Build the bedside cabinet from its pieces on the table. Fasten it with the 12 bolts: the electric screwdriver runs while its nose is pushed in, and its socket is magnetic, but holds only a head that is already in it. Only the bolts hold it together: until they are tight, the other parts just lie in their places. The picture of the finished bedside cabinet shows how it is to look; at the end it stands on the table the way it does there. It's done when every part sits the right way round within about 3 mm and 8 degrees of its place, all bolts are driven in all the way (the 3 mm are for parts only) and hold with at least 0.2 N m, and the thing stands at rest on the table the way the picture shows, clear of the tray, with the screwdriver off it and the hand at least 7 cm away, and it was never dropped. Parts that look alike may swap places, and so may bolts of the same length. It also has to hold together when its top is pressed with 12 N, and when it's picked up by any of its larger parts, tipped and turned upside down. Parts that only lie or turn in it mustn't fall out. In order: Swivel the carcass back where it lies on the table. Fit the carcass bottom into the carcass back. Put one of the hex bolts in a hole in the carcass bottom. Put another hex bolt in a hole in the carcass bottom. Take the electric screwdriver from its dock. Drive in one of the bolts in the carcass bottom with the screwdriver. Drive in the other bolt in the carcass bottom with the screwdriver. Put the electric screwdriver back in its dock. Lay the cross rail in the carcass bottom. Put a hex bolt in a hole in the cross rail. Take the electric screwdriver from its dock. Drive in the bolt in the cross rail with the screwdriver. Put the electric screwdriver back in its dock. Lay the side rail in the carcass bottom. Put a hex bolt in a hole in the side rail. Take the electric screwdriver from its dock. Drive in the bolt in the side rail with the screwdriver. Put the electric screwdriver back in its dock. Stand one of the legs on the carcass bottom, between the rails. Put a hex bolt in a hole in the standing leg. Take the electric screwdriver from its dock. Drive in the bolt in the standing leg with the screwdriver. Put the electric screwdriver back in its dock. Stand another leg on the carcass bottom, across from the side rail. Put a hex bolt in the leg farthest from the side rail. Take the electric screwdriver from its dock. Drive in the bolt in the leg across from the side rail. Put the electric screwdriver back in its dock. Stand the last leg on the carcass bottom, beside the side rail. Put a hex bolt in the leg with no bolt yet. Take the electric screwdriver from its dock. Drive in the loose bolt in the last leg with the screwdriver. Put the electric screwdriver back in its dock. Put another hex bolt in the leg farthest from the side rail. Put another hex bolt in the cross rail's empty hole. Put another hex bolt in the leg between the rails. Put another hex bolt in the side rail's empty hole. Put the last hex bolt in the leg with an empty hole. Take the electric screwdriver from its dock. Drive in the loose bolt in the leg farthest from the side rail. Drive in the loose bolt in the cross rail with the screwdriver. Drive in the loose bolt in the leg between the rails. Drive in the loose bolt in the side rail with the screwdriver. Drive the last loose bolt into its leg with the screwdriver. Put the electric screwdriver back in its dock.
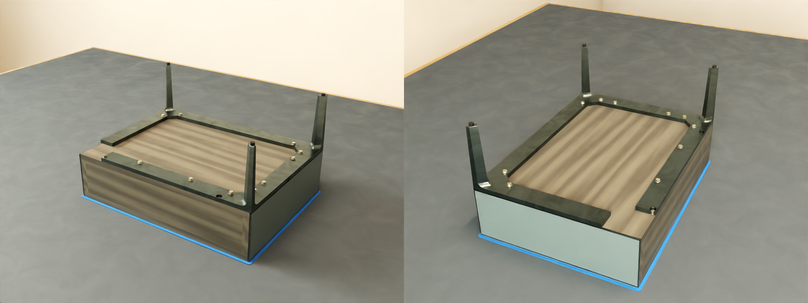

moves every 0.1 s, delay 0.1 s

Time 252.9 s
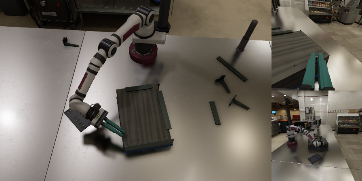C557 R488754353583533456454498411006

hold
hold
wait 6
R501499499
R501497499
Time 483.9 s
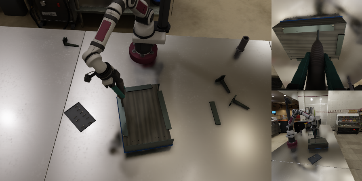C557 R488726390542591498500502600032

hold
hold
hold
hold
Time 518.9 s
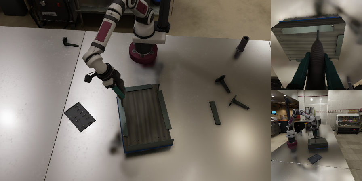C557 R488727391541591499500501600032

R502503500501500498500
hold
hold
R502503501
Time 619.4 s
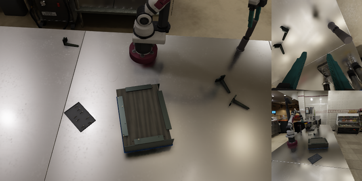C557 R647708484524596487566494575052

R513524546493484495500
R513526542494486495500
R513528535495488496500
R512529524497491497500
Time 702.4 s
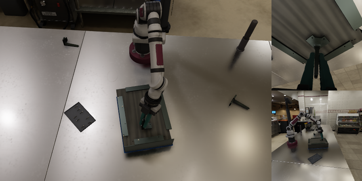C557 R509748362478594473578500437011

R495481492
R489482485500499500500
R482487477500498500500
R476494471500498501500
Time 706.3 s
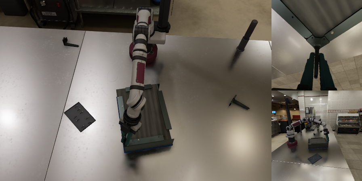C557 R489750342480594473581500442011

R501502500
R500502500
hold
hold
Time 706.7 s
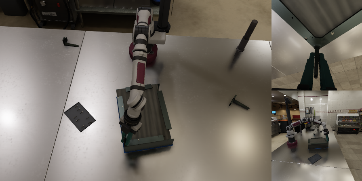C557 R489751342480594473581500442011

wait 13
R500502500500500500514
R500501500500500500513
R500500499
hold
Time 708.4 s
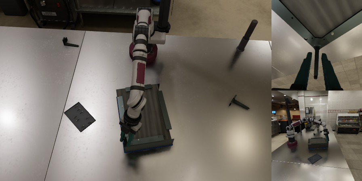C557 R489751342480594473581501442024

hold
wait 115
R501497501
R501494502
R501489504
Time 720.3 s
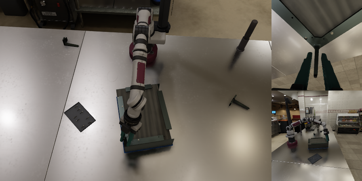C557 R490750342480594473581500442024

R502484505
R504478505
R505475505
R504474506
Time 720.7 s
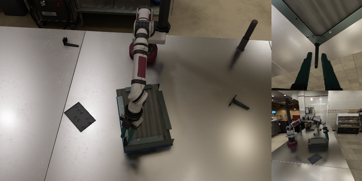C557 R491742344480594472581500442024

R501476508
R492480510501500500500
R483484512502501500500
R472492513503501499500
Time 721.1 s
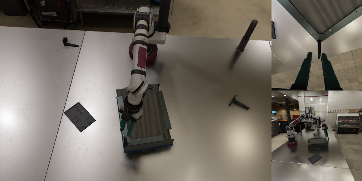C557 R488732348480594473581501442024

R464500515503502499489
R458509518503502499500
R457515520503502499500
R459520523503502499500
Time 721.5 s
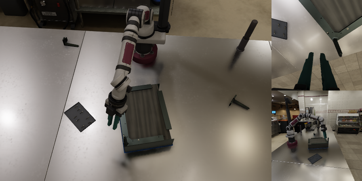C557 R472735355481596477580501440013

R461523526503503499500
R463527528502504499500
R466530528502503498500
R469532529502503498500
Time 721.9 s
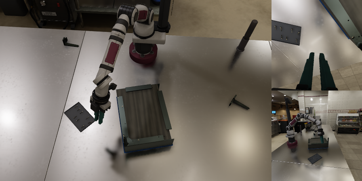C557 R456746366483597481577501437013

R472534530502503499500
R476537531502504499500
R479538529501504499500
R483536525501503499500
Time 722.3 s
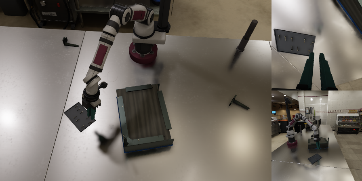C557 R445762379485597483574500433013

R486532521501502499500
R490522515
R495514509500501500500
R498506504
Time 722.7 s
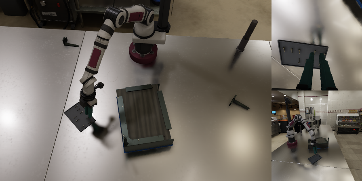C557 R441772385485598484573500431013

hold
hold
hold
hold
R500500500
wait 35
R500503500500502500500
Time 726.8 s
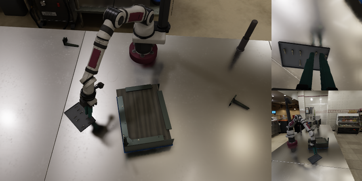C557 R441772386485598484573500431013

R500506500500505500500
R500510500500507500500
R501513499500508500500
R501511499500507500500
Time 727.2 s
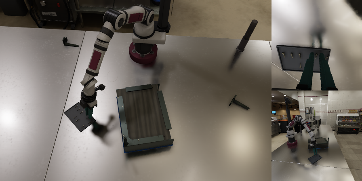C557 R441776386484598486566500425013

R500507500
hold
hold
R500501500500500500487
hold
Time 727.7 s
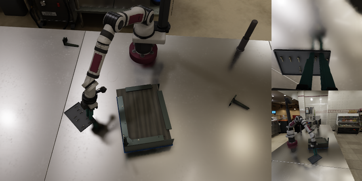C557 R441778386484598486564500423013

hold
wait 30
R499498500
R499494500
R501487500500501499500
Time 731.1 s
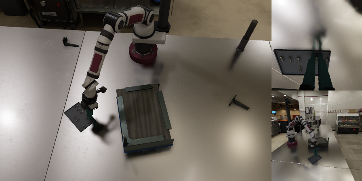C557 R441777386484598486564500423006

R504481500501503497500
R507476499501506495500
R511473498501509493500
R515474497501511490500
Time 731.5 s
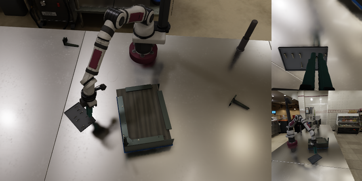C557 R443769385487598488559497419006

R518476497501513487500
R520479495501514486500
R521483494500514486500
R522486493500513485500
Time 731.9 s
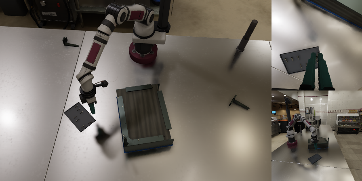C557 R450760384500599490544491411006

R522487492500513485500
R524489490501513485500
R526491488501512484500
R525492487500512484500
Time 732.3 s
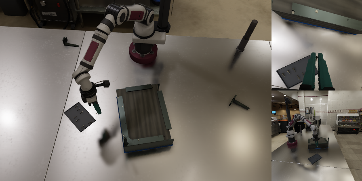C557 R459754381518598489523485404006

R524492487499512484500
R522492486499511483500
R521491485499511483500
R522491484499511483500
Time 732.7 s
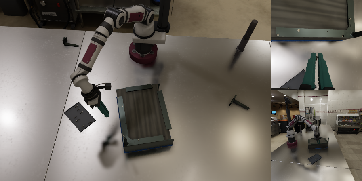C557 R470750374540590483501482402006

R522491483499510483500
R522492483499510483500
R520492482498509482500
R519493482498509482500
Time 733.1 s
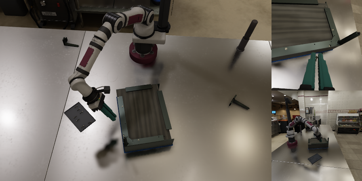C557 R480746368557578476482483403006

R517494482498509482500
R515496483498508482500
R513498482497508482500
R512501482497507482500
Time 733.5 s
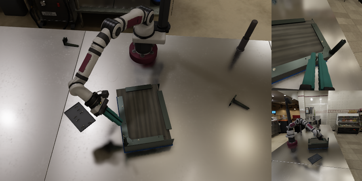C557 R487744360572561467468488406006

R510504483497507482500
R508507485497506483500
R506510488497505486500
R504513492498504490500
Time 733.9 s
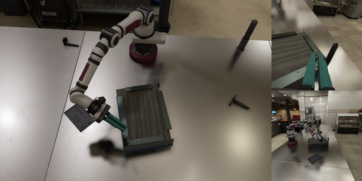C557 R491745354581541459458494410006

R503514495499503494500
R502511498
R501507500
R501504500
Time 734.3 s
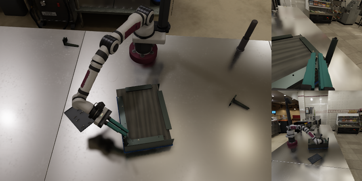C557 R492750352583534456454496411006

R500502500500500500500
hold
hold
hold
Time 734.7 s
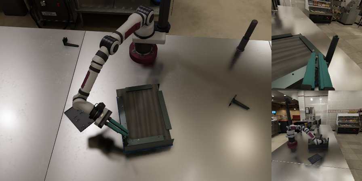C557 R492751352583534456454496411006

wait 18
R501501499
R501503498
R501505498
R500505499
R500505500
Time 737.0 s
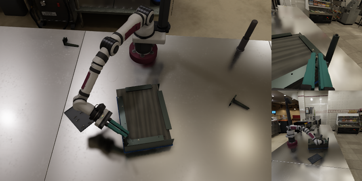C557 R493752351583534456454496411006

R500504501
R500503501
R500500500
hold
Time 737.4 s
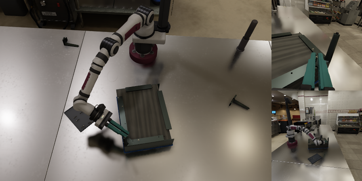C557 R492753351583533455454496411006

hold
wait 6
R500499501
R499498501
R499498500
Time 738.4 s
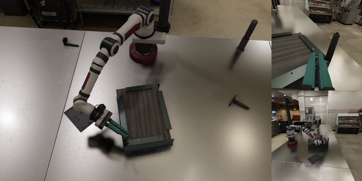C557 R492753351583534455454496411006

hold
hold
R500501501
R500502501
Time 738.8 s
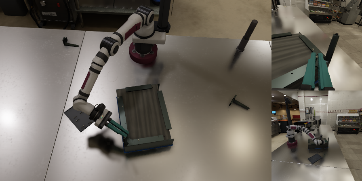C557 R492752351583534456454496411006

R500502500
R500502500
R500502500
R500502500
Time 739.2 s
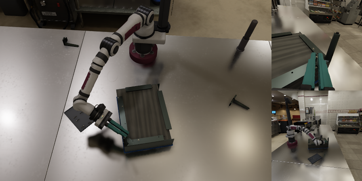C557 R492753352583534455454496411006

hold
hold
hold
R500502500
R501503501
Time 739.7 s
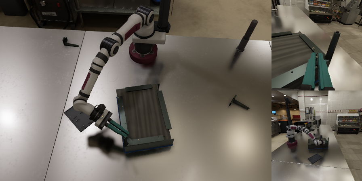C557 R492754351583534456454496411006

R500504500
R500505500
R500498500
hold
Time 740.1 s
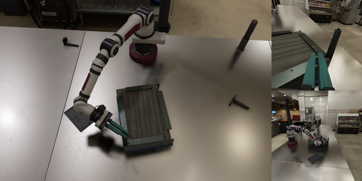C557 R492755351583534455454496411006

hold
hold
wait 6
R501500500
R501501500
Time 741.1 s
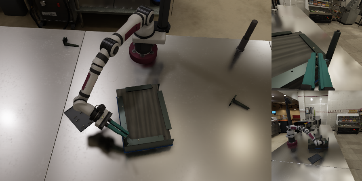C557 R492754351583534455454495411006

R501502500
R500503500
R500503500
R500503499
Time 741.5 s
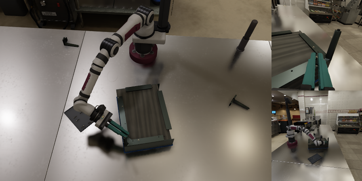C557 R492755351583534456454496411006

hold
R500501500
hold
hold
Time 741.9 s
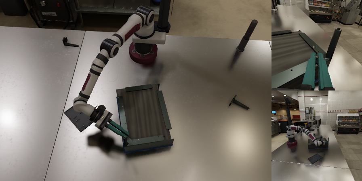C557 R492755351583534456454496411006

hold
R500501499500500500514
R500501499500500500507
hold
hold
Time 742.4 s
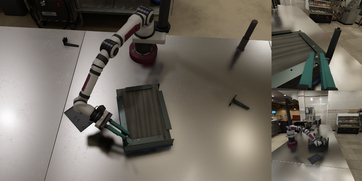C557 R492755351583534456454496411019

R500499500
hold
hold
hold
hold
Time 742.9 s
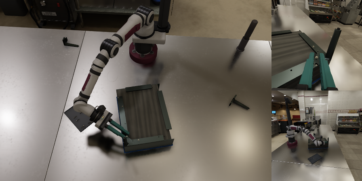C557 R492755351583534456454496411013

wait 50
R500499500
R500497500
R501493500
R504489500500499501500
R511487500500497502500
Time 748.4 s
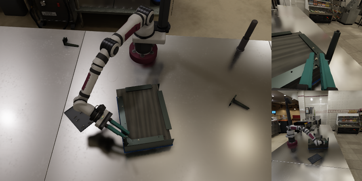C557 R493753351583534456454496411013

R522488502500494503500
R533489505500491504500
R543492509500488506500
R550496513500486508500
